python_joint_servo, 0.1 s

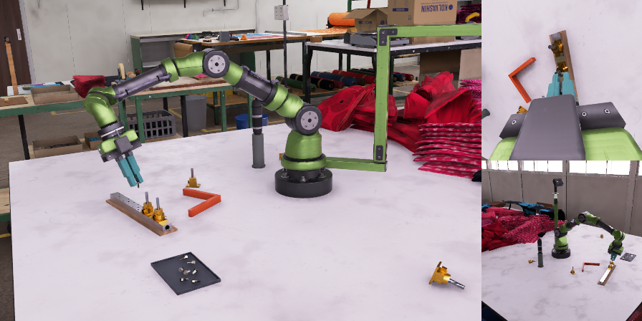R joints 50 51 0 58 -21 109 -142, 362 -343 116, -1 38 -92, 82 -53 -23, 8. Camera 1450 399 540, -89 -36 -29, -37 93 -4
arm.servo_j([0.867, 0.890, 0.001, 1.006, -0.359, 1.900, -2.472])
arm.gripper.move(0.008)

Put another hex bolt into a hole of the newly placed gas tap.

arm.servo_j([0.905, 0.950, 0.036, 0.987, -0.421, 1.908, -2.670])
arm.gripper.move(0.000)
